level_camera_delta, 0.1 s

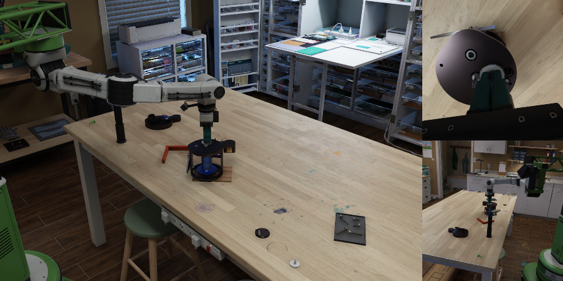R -32 749 1531, 0 100 -1, 4 1 100, 7. Base. Camera 896, -1 44 90, 100 2 0

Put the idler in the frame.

R500501500501501500497
